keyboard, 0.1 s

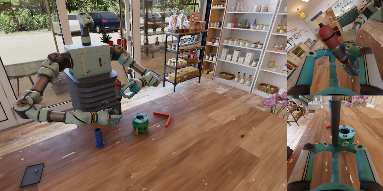R -140 576 846, 82 30 49, 32 48 -82, 0, tips 0 -8 133, 7 5 133, -5 4 132. L -131 412 845, -69 3 -72, -72 -1 69, 21, tips 0 29 146, 6 -12 140, -5 -13 140. Base. Camera 1460, 0 46 89, 100 1 0

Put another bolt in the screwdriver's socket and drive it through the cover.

R> thumb 0 1 0 L> x15
